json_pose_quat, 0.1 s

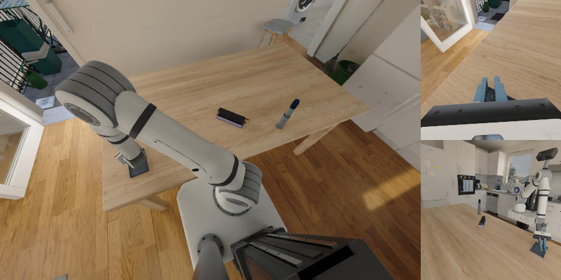R 470 427 821, 67 44 -60, 54 -84 -1, 14. Base. Camera -13 126 1504, 48 -18 -86, -35 -94 0
{"arm": {"position": [0.470, 0.427, 0.821], "rotation": [0.129, -0.859, -0.253, -0.425], "gripper": 0.014}, "base": [0.000, 0.000, 0.000]}

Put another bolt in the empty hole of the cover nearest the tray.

{"arm": {"position": [0.462, 0.422, 0.809], "rotation": [0.129, -0.854, -0.250, -0.437]}}
